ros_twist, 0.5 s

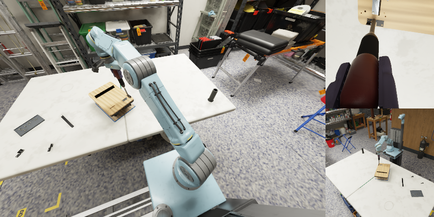R 648 235 280, -7 -8 -99, 66 74 -10, 34. Base. Camera 11 159 673, 59 -21 -78, -34 -94 0

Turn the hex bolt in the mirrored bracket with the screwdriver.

twist: {linear: {x: -0.024, y: 0.013, z: 0.000}, angular: {x: 0.00, y: 0.02, z: 0.87}}
gripper: {position: 0.025}
cmd_vel: {linear: {x: 0.000, y: 0.000}, angular: {z: 0.000}}
